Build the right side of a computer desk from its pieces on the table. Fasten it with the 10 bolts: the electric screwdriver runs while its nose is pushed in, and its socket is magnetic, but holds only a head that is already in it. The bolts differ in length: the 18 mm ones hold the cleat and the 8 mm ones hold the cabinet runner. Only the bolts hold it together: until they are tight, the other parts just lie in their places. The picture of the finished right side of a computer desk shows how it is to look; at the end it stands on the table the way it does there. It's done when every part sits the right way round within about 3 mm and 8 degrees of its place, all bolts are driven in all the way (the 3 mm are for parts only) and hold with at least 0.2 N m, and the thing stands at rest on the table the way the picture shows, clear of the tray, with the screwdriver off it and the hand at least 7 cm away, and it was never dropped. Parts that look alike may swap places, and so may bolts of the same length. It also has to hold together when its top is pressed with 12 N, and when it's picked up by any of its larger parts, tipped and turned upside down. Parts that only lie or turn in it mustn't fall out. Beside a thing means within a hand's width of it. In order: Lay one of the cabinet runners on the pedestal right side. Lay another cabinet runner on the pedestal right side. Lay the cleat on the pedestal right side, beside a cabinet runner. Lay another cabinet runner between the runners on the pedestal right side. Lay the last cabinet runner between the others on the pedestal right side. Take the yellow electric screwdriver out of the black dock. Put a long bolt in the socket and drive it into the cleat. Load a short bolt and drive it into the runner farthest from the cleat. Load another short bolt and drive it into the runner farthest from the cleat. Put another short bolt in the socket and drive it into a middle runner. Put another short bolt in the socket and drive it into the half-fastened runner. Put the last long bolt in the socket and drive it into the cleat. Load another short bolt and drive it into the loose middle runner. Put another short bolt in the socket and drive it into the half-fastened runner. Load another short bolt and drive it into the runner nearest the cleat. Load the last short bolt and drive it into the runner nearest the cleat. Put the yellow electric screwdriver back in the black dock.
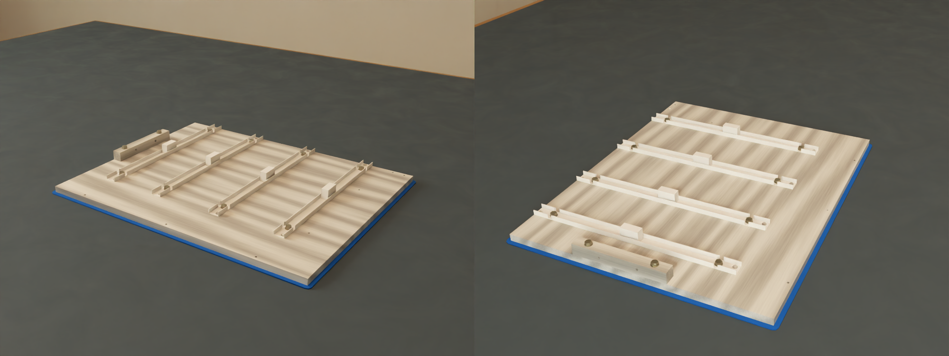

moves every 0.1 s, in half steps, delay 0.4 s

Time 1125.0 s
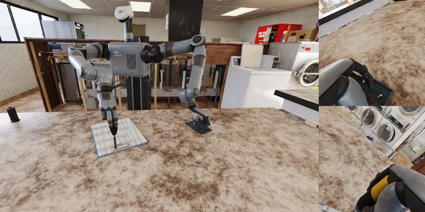C522 R449578398503600497533496406027t517527623i526571625m506570624r486542556e379513484 L566613448495597475400495502001t517466608i525441609m506456574r487460567e562495508

Ri500483495m499483493
Ri500483495m499483493
Ri500483495m499483493
Ri500483495m499483493
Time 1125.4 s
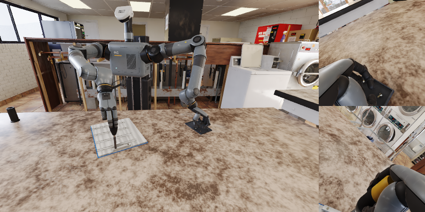C522 R449578398503600497533496406027t516527623i526570625m506570624r486542556e379513484 L566613448495597475400495502001t517466608i525441609m506456574r487460567e562495508

Ri500483495m499483493
R499496502t505533487i500483495m499483493
R499498502i500483495m499483493
R499502502i500483495m499483493
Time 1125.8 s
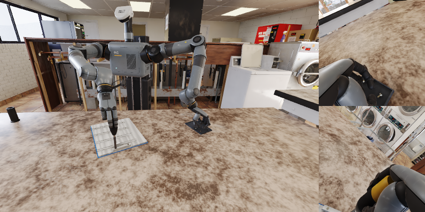C522 R449578398503600497533496406027t516527623i526570625m506570624r486542556e379513484 L566613448495597475400495502001t517466608i525441609m506456574r487460567e562495508

R499504502i500483495m499484493
R500498500i500483495m499484494
R500496500i500483495m499484494
Ri500483495m499484494
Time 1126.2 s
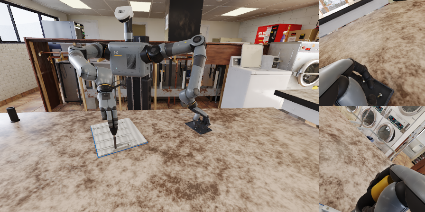C522 R449579398503600497533496406027t517527623i526570624m506570624r486542556e379513484 L566613448495597475400495502001t517466608i525441609m506456574r487460567e562495508

R499498502i500483495m499484493
Ri500483495m499484493
Ri500483496m499484494
Ri500483495m499484494
